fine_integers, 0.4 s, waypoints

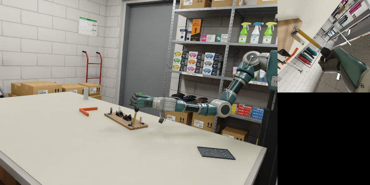R 541 -676 160, -17 -98 7, 98 -18 -6, 0, tips 35 64 103, 20 38 67, 6 37 68, -9 33 63, -22 31 60. Base. Camera 1483 64 420, -79 -58 -18, -60 79 9
54093,-67563,16021,12558,11228,-14226,0,3497,6400,10262,1967,3776,6744,567,3708,6798,-916,3299,6323,-2204,3138,6041,0,0,0

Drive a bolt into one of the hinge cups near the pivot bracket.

54097,-68156,15716,12792,11565,-14179,0,3438,6538,10173,2075,4679,5644,521,4291,5782,-1031,4383,5459,-2201,4155,4887,0,-3,-1
